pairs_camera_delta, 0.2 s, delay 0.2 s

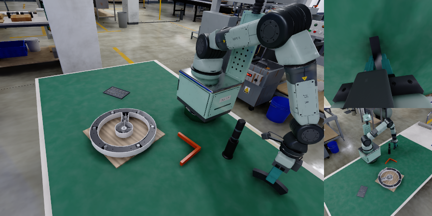R 417 260 665, -18 86 47, -69 23 -69, 23. Camera 616, 6 -81 -58

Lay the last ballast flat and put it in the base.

position x=+10 y=-7 z=+4 rotation rx=-11.2 ry=-7.5 rz=+9.2 grip=-23
